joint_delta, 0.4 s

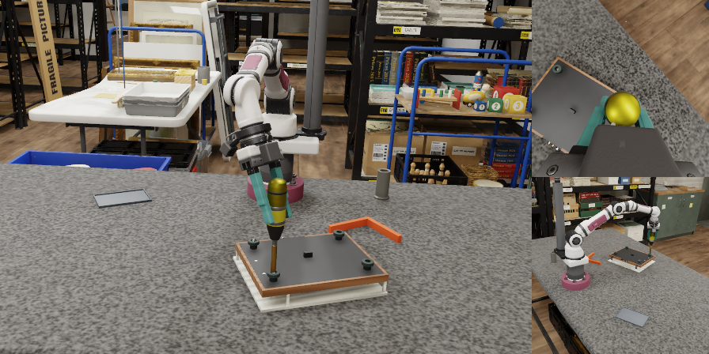R joints 7 53 51 5 72 -82, 608 17 190, 32 33 -89, 72 -70 0, 36. Camera 1596 27 608, -94 -3 -33, -5 100 4

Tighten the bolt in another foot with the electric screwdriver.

R499500500499499501464
